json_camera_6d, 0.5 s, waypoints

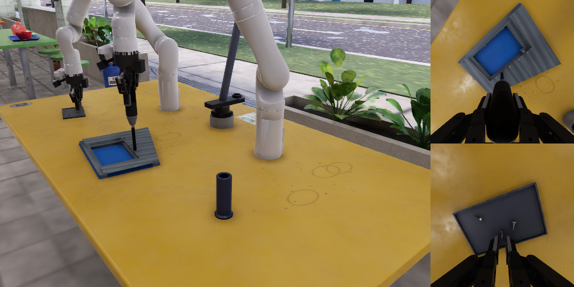R -627 -177 1687, -1 92 39, -5 -39 92, 11. L -276 -151 1188, -1 92 40, 18 -39 90, 37. Camera 536, 0 -92 -39
{"right": {"position": [-0.627, -0.177, 1.687], "rotation": [-0.999, 0.013, -0.047, -0.049, -0.391, 0.919], "gripper": 0.011}, "left": {"position": [-0.276, -0.151, 1.188], "rotation": [-0.984, -0.081, 0.159, 0.179, -0.392, 0.903], "gripper": 0.037}}

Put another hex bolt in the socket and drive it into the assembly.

{"right": {"position": [-0.627, -0.169, 1.691], "rotation": [-1.000, 0.005, -0.029, -0.028, -0.394, 0.919], "gripper": 0.011}, "left": {"position": [-0.276, -0.147, 1.190], "rotation": [-0.984, -0.081, 0.160, 0.179, -0.392, 0.902], "gripper": 0.000}}
